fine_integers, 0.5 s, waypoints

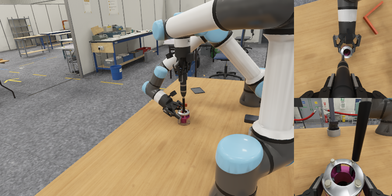R 391 -21 51, -89 21 -41, 23 97 0, 68. L 372 9 283, -1 -2 -100, -26 -97 2, 31. Camera 34 938 586, 48 -79 -38, -87 -49 -8
39063,-2145,5075,-2316,-19838,-1519,6752,37160,880,28316,30992,-4051,-54,3139

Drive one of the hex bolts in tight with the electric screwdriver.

39066,-2145,5076,-2318,-19846,-1524,5768,37019,433,28348,31077,-4069,-32,96
